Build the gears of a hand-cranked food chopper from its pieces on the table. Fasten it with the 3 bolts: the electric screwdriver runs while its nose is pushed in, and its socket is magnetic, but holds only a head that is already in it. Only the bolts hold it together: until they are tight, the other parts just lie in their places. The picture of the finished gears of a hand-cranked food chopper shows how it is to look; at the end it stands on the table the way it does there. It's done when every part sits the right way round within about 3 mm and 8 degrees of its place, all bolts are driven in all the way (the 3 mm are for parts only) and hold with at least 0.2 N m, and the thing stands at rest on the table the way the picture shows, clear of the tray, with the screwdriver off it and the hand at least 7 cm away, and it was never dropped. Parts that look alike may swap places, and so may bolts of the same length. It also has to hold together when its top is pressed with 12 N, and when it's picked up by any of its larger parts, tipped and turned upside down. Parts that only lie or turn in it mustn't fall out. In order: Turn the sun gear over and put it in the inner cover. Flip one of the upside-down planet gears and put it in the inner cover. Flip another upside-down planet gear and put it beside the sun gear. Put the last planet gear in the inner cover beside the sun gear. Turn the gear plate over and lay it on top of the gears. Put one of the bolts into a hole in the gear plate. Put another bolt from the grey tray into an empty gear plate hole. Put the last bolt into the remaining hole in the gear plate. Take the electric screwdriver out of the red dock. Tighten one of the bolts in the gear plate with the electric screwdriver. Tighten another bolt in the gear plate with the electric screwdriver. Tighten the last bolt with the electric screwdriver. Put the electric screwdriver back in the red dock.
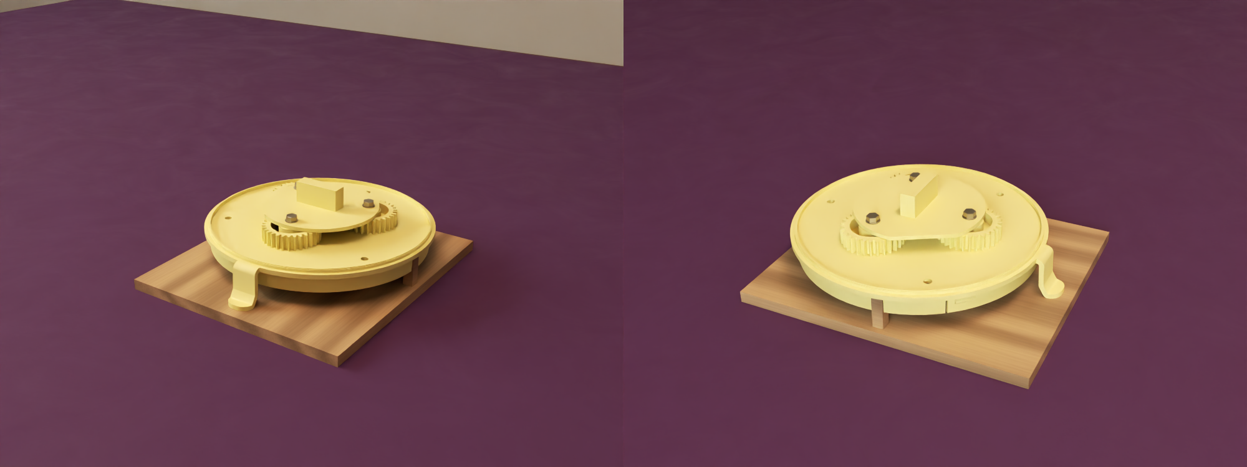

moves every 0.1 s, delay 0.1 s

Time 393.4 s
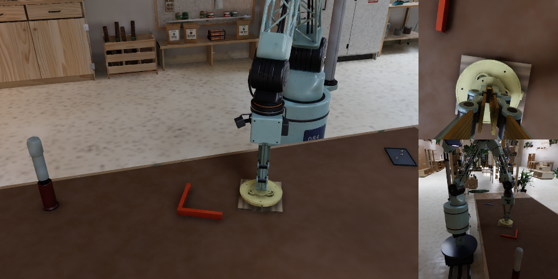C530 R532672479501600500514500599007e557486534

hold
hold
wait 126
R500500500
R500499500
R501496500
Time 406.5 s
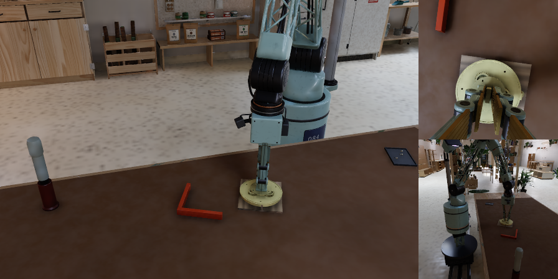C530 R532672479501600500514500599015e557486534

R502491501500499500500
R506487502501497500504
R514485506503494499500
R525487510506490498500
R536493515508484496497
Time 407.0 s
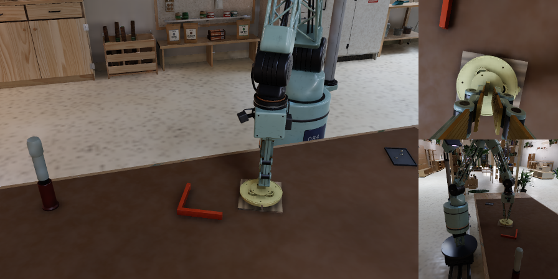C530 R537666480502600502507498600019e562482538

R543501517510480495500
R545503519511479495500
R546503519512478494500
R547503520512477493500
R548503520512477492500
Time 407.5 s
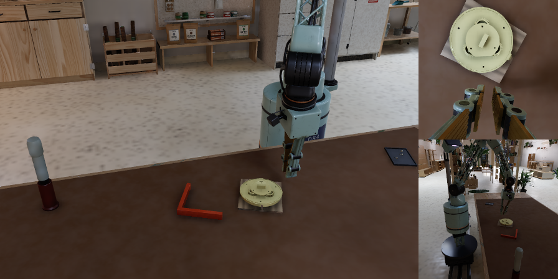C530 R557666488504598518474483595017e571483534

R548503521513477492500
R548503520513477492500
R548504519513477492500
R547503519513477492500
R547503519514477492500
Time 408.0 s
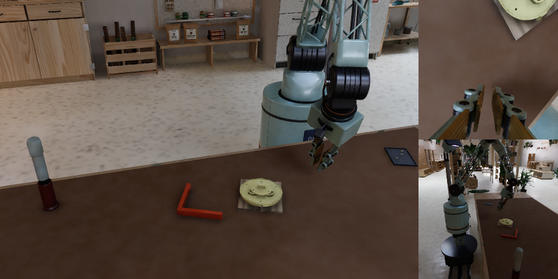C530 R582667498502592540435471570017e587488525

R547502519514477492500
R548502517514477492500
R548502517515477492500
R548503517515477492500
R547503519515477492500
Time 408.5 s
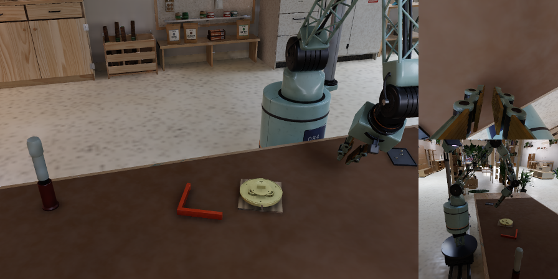C530 R610669508488579560408468523017e615498514

R548504519515477492500
R548505519515478493500
R548505519515478493500
R548504519515479493500
R548505518515479494500
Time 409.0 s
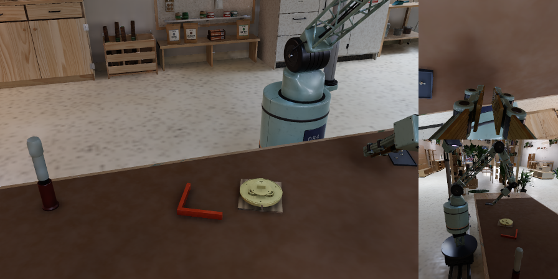C530 R635671518467565569406479474017e645511511

R547506517515480495500
R546506516515482495500
R541506514513485496500
R530509511510489497500
R518512508506493497500
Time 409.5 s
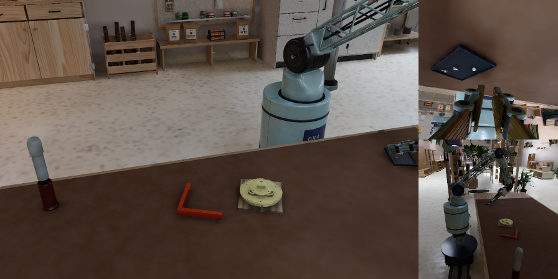C530 R659673526447551567420496440017e673525515

R508513505
R503510502501500499500
R501505500501501499500
R501502500
hold
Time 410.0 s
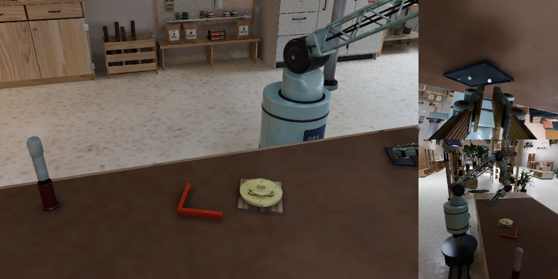C530 R663678528445549567423500436017e677529514

hold
hold
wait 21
R500500500500500500494
R500501500
R500503500
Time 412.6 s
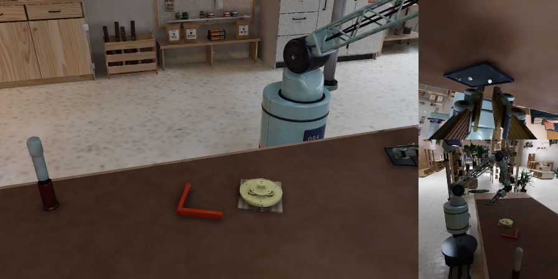C530 R663678528445550568423501437016e676529514

R500506500500501500504
R499509501
R499507501
R500504500
hold
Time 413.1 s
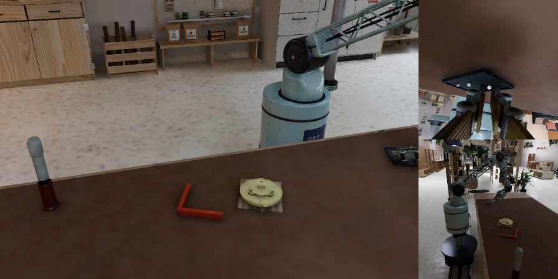C530 R662681528446549568422501437010e677532513

R500501500499500500495
R500501500499500500495
hold
hold
hold
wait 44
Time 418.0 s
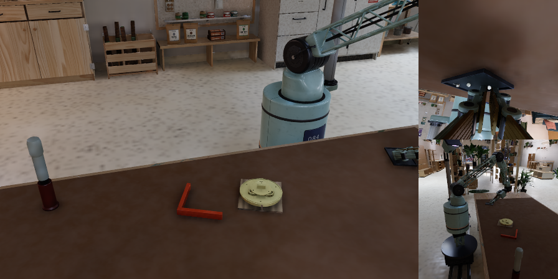C530 R662681528446549568422500437006e677531513

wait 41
R501500499
R500498499
R498494499499501500500
R494488498498502501500
R486486494494505504500
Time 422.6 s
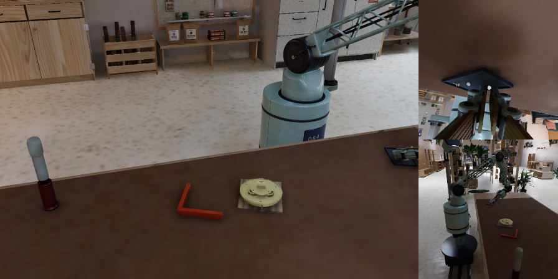C530 R662680528446550568421499438006e675529513

R477487490490509507500
R467489486486513509500
R460492482482515511500
R456494480481517513500
R455496479480518513500
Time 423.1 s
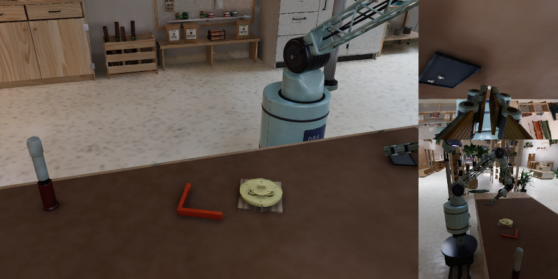C530 R646674521453558566412474460006e656517512

R454496478480519513500
R455495479480519513500
R455496478480520513500
R455496479480520513500
R455496480480521512500
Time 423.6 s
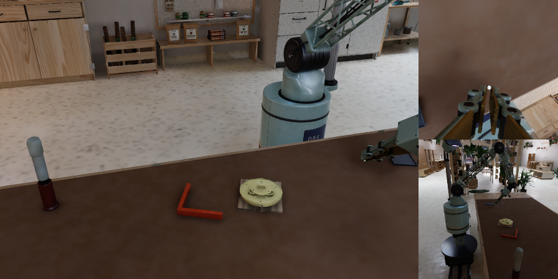C530 R621671510463570561415448508006e632505512

R456496480480521512500
R455496479481522512500
R454496478481522512500
R453496477481522512500
R455495476481523511500
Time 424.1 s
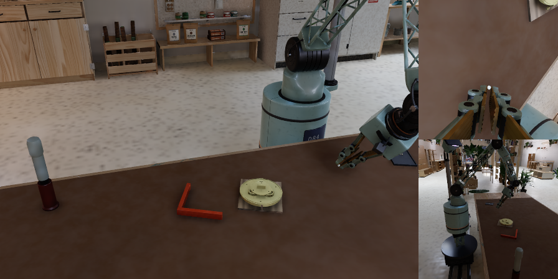C530 R596669499471582550442444559006e611496516

R455495475481523510500
R454495476482523510500
R454496476482524510500
R454497476482524510500
R453497477482525509500
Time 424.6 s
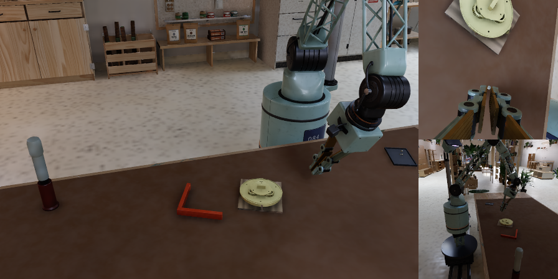C530 R574666489476590537481459589006e596491521

R454497476482524509500
R455497477482524508500
R458498478483523508500
R463500481486519506500
R472503484488515505500
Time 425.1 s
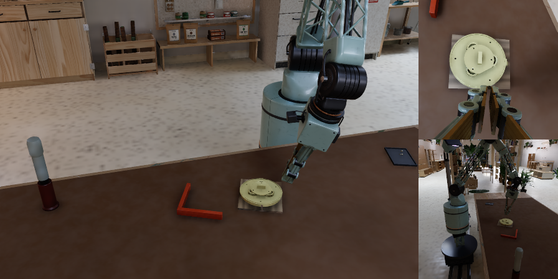C530 R548665477477596519533489594006e578487526

R483507490492509504500
R492511494496504503500
R498511497498501502500
R499508499
R500504500
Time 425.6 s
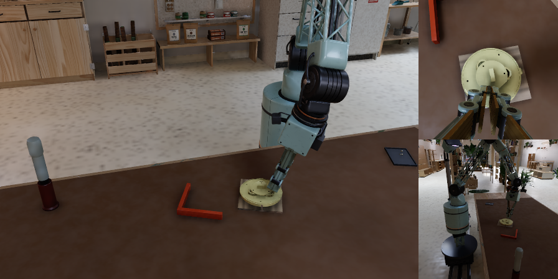C530 R542669473476596513545499589006e576490524

R500502499
hold
hold
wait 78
R501500500500500501500
R501500499
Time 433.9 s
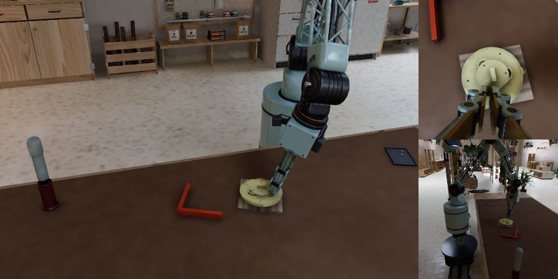C530 R542670473475596513545500590006e576490524

hold
hold
hold
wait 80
R500502500
R500504500
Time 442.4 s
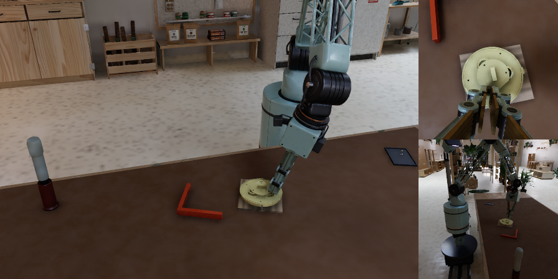C530 R542670473474596513545500590006e576490523

R500504500
R500502500
R500502500
R500502500
R500502500
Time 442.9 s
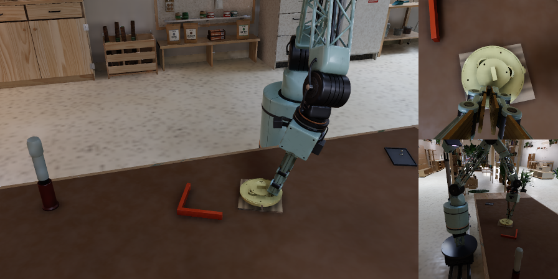C530 R542672473474596513545500590006e576491522

hold
R500502500
hold
hold
R500501500
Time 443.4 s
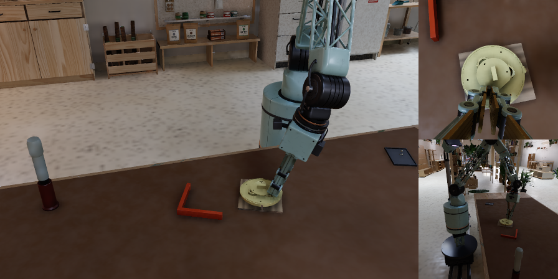C530 R542672473474596513545500590006e576491522

hold
hold
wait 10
R500500500500500500506
hold
hold
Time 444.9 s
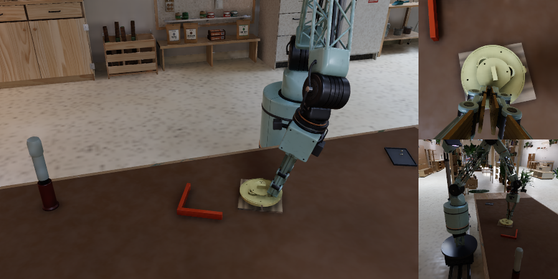C530 R542673473474596513545500590006e576491522

hold
hold
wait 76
R500499501
R501495501
R502489501
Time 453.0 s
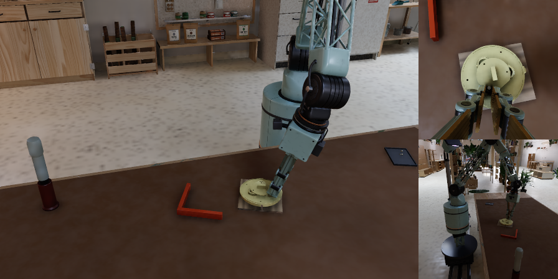C530 R542672473474596513545500590012e576491522

R506485503501498499504
R514484508503496497500
R524488514506493495500
R534494518508491493500
R541499521509489491500
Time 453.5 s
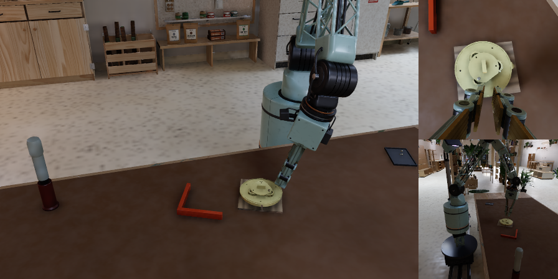C530 R552665478479596517535492593016e581486528

R543501522509488489500
R543502524510488488500
R545502525510488487500
R545502524509489486500
R544502523509489485500
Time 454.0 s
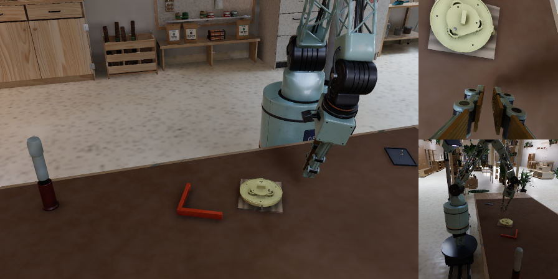C530 R575666490491596527510474596016e588485529

R543502523509489484500
R543502525509489484500
R543502526508489484500
R544503525508490483500
R544503525507491482500
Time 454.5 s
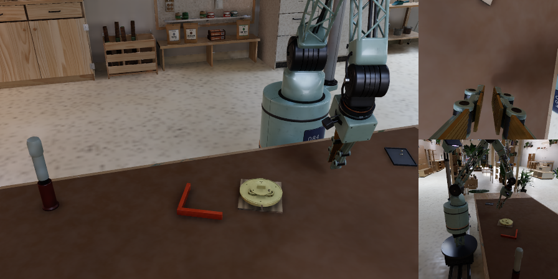C530 R598667503507592539482462591016e594486527

R543503524507491482500
R543502525506491482500
R542501524506491481500
R542501524506492481500
R543502523505493481500
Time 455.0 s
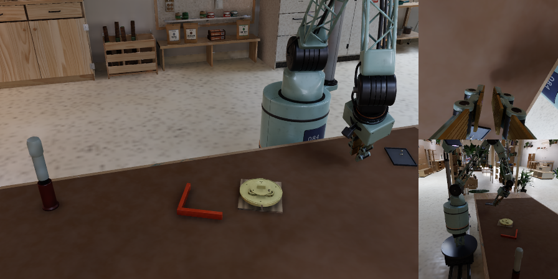C530 R620669515524583551455463581016e600490522

R543502523505493480500
R542502523505494480500
R541503522504495480500
R541503523504495480500
R542504523503495480500
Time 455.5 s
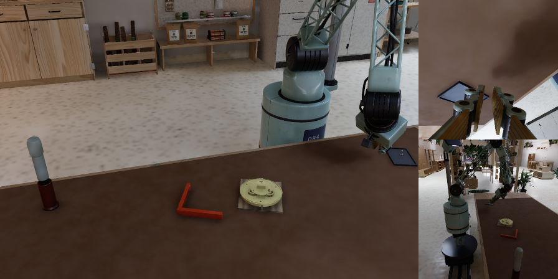C530 R643670527540569560434476571016e606498513

R542504523503496481500
R541504523502497481500
R540505522502498482500
R533507519501498485500
R525510514501499488500
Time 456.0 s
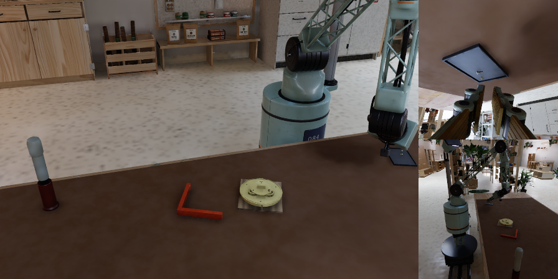C530 R664673539552554566424495564016e617509503

R515512509501500492500
R507511504
R501508501
R500504499
R500502500
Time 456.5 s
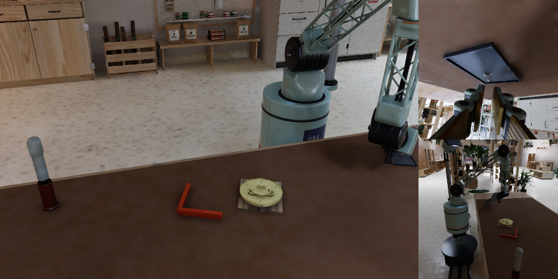C530 R668678541556549567423500564016e619517498

hold
hold
hold
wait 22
R500500500500500499494
R501502500
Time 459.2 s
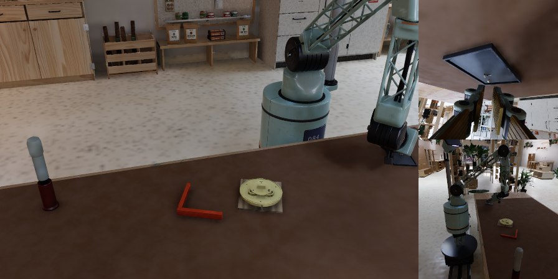C530 R668678541556549567423500564013e619517497

R501504499
R501506499500501500500
R500508499
R500507500
R500504500
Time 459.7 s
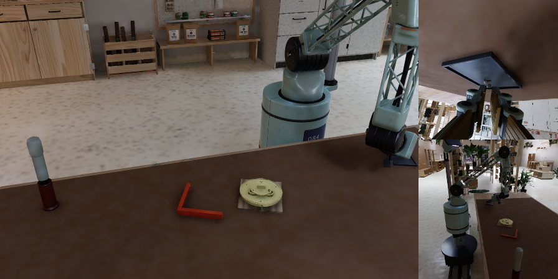C530 R668681541557549566424500565010e619520495

R500502500
R500502500499500501495
R500502500499500501495
R500502500500500500495
R501502500500500500500
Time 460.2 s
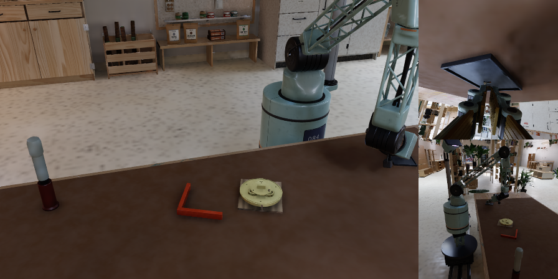C530 R668681541557549566424500565006e619520495

hold
hold
hold
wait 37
R500501500
R500499500
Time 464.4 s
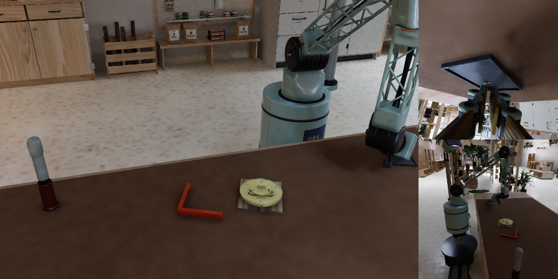C530 R668681541557549566424500565006e620520495

R498494499499500500500
R495489498498500499500
R485486495495499496500
R475486491492497494500
R463489486488496491500
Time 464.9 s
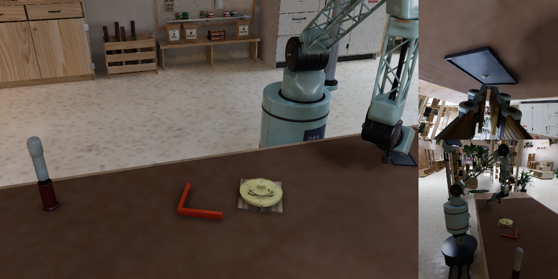C530 R664677539558551564424507564006e616515498

R457493483486495490500
R453496481484494489500
R453497480482494490500
R452498479481493491500
R452497479481492492500
